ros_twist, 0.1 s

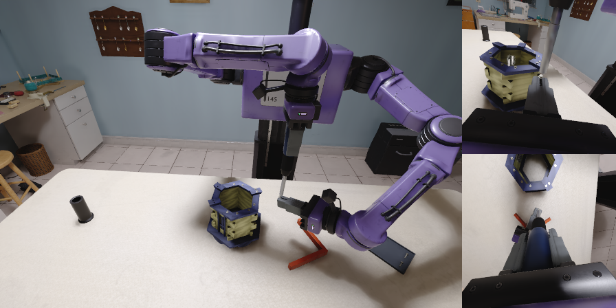R 408 -13 334, -1 2 -100, -100 -7 1, 34. L 412 -8 144, -49 -85 -18, -87 50 0, 2. Base. Camera 889 -95 620, -82 -12 -56, -15 99 1

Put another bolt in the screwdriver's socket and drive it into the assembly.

right_twist: {linear: {x: -0.005, y: 0.004, z: -0.035}, angular: {x: 0.00, y: 0.00, z: 0.00}}
right_gripper: {position: 0.025}
left_twist: {linear: {x: 0.000, y: 0.009, z: 0.008}, angular: {x: 0.00, y: 0.00, z: 0.00}}
left_gripper: {position: 0.003}
cmd_vel: {linear: {x: 0.000, y: 0.000}, angular: {z: 0.00}}
